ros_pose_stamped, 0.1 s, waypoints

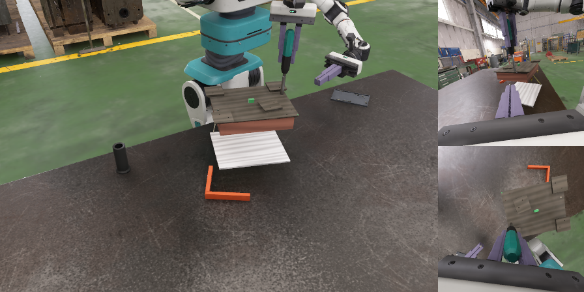R 416 -151 310, -2 -1 -100, -80 -60 3, 27. L 442 15 185, 0 -99 -14, -100 0 -1, 2. Base. Camera 1111 -1067 802, -60 54 -59, 67 74 0
right_pose: {position: {x: 0.4164, y: -0.1513, z: 0.3102}, orientation: {x: 0.894, y: -0.448, z: -0.006, w: 0.011}}
right_gripper: {position: 0.0268}
left_pose: {position: {x: 0.4421, y: 0.0150, z: 0.1847}, orientation: {x: 0.532, y: -0.536, z: 0.464, w: 0.463}}
left_gripper: {position: 0.0016}
base: {forward: 0.0000, left: 0.0000, turn_left: 0.000}

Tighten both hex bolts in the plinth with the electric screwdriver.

right_pose: {position: {x: 0.4297, y: -0.1431, z: 0.3102}, orientation: {x: 0.894, y: -0.448, z: 0.002, w: 0.002}}
right_gripper: {position: 0.0167}
left_pose: {position: {x: 0.4418, y: 0.0147, z: 0.1842}, orientation: {x: 0.532, y: -0.536, z: 0.464, w: 0.463}}
left_gripper: {position: 0.0001}
base: {forward: -0.0001, left: 0.0000, turn_left: 0.000}
